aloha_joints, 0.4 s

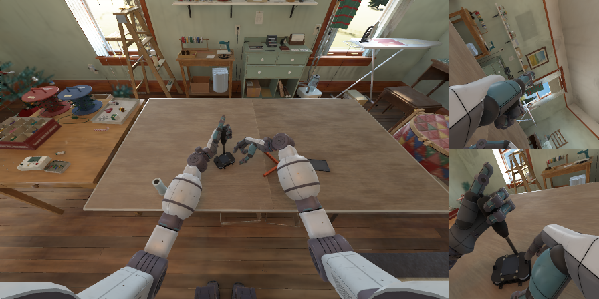R joints 33 17 -11 90 63 -73 10, 673 -77 824, -31 67 -67, 94 31 -13, 46, tips 21 12 152, 22 103 153, 8 55 93. L joints 27 6 -17 88 111 -28 -3, 724 -62 958, 13 -97 20, -99 -14 -6, 0, tips 88 -116 98, 31 -54 99, 7 -47 89. Torso joints 522. Base. Head 0 50. Camera 158 0 1492, 64 0 -77, 0 -100 0
[0.472, 0.110, -0.291, 1.544, 1.936, -0.494, -0.051, 0.00, 0.088, -0.116, 0.098, 0.031, -0.054, 0.099, 0.007, -0.047, 0.089, 0.581, 0.292, -0.186, 1.572, 1.091, -1.279, 0.180, 0.39, 0.021, 0.012, 0.152, 0.022, 0.103, 0.153, 0.008, 0.055, 0.093, 0.522, 0.000, 0.000, 0.000, 0.000, 0.874]

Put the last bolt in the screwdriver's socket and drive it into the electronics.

[0.468, 0.088, -0.269, 1.514, 1.978, -0.523, -0.097, 0.00, 0.083, -0.118, 0.099, 0.031, -0.053, 0.093, 0.007, -0.048, 0.082, 0.588, 0.292, -0.187, 1.569, 1.091, -1.280, 0.182, 0.39, 0.021, 0.012, 0.151, 0.022, 0.104, 0.153, 0.008, 0.055, 0.093, 0.521, 0.000, 0.000, 0.000, 0.002, 0.876]
